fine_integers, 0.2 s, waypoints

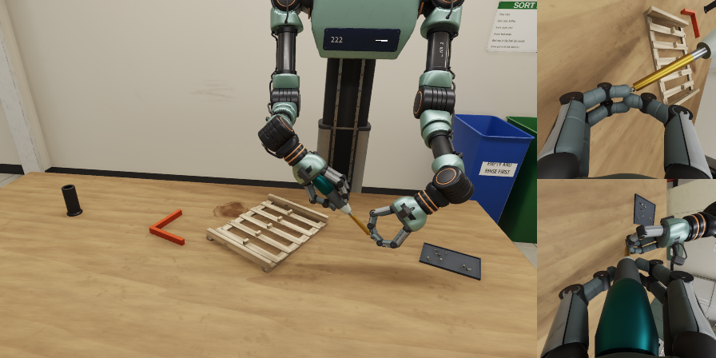R 519 -56 178, 13 71 -70, 19 67 72, 21, tips 0 -20 145, 12 19 146, -12 17 146. L 529 41 83, 1 -71 -71, -65 -54 53, 0, tips 0 4 129, 12 -4 130, -12 -2 130. Base. Camera 1306 -138 605, -90 -11 -43, -13 99 1
51889,-5611,17803,3550,28355,12063,2115,0,-2018,14529,1152,1902,14635,-1152,1713,14618,52853,4128,8273,22359,-8284,3510,0,0,449,12876,1152,-352,13019,-1151,-232,12975,0,0,0

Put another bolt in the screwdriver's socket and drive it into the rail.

51866,-5625,17889,3551,28363,12047,656,0,347,13439,1152,198,13928,-1151,116,13967,52763,3927,8350,22359,-8275,3509,0,0,-32,12583,1151,73,12827,-1152,122,12837,2,-10,2
